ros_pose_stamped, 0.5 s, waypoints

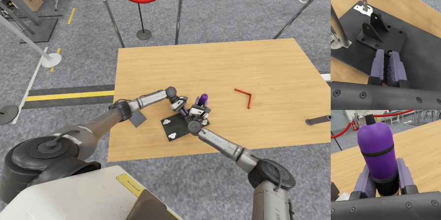R 568 17 928, 96 28 3, 28 -96 0, 36. L 499 67 795, -21 -87 -45, -97 23 -1, 11. Base. Head 34 68. Camera 207 31 1514, 30 20 -93, 56 -83 0
right_pose: {position: {x: 0.5684, y: 0.0167, z: 0.9277}, orientation: {x: -0.689, y: -0.098, z: -0.712, w: 0.099}}
right_gripper: {position: 0.0361}
left_pose: {position: {x: 0.4991, y: 0.0668, z: 0.7954}, orientation: {x: 0.525, y: -0.670, z: 0.327, w: 0.411}}
left_gripper: {position: 0.0110}
base: {forward: 0.0000, left: 0.0000, turn_left: 0.000}
head: {pan: 0.592, tilt: 1.195}

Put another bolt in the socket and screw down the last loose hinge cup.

right_pose: {position: {x: 0.5681, y: 0.0173, z: 0.9430}, orientation: {x: -0.690, y: -0.095, z: -0.711, w: 0.096}}
right_gripper: {position: 0.0004}
left_pose: {position: {x: 0.4972, y: 0.0671, z: 0.7914}, orientation: {x: 0.529, y: -0.671, z: 0.322, w: 0.408}}
base: {forward: -0.0001, left: 0.0000, turn_left: 0.000}
